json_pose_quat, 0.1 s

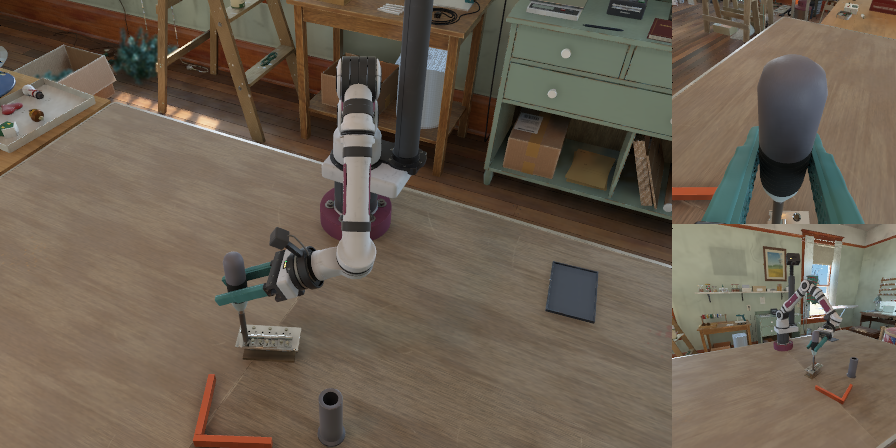R 460 -27 952, 31 -85 -43, -94 -34 -1, 34. Camera 989 457 1718, -66 -34 -67, -45 89 -1
{"arm": {"position": [0.460, -0.027, 0.952], "rotation": [0.303, 0.689, -0.489, 0.441], "gripper": 0.034}}

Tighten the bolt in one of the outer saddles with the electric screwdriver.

{"arm": {"position": [0.460, -0.028, 0.950], "gripper": 0.000}}
